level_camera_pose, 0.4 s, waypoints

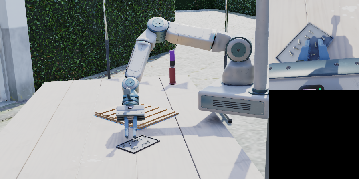R -39 534 1374, -2 65 -76, -100 0 3, 18. Base. Camera 574, -1 25 97, 100 4 0
R490634593498565424400500503018 B500500500

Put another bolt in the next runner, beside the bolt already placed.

R490636593498564423400500503018
